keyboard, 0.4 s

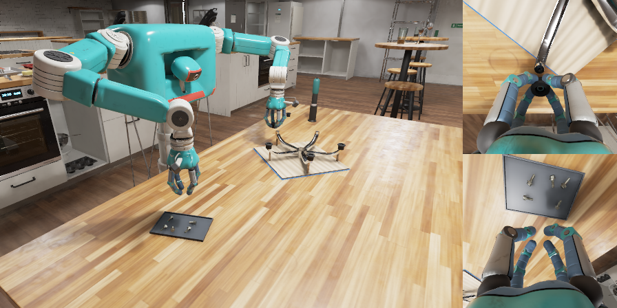R -129 425 712, 0 100 0, -68 0 74, 22, tips 0 -18 123, 17 0 123, 0 18 123, -18 0 123. L 190 411 1231, 0 100 0, 18 0 -98, 17, tips 0 14 122, 13 0 122, 0 -16 122, -17 0 122. Base. Camera 512, 0 41 91, 100 0 0

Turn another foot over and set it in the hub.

R> x1 L> d9 f5 s3 x15
